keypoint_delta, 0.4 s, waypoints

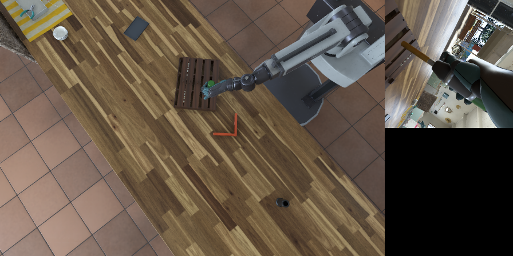R 31 1213 487, -76 26 60, -59 13 -80, 0, tips 65 96 78, 21 46 89, 5 36 83, -11 36 79, -28 42 75. Base. Camera 1434, -2 98 21, 100 2 0

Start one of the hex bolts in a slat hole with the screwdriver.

R418517626531499528526499533t500499501i500497494m500500494r500499494l500500499
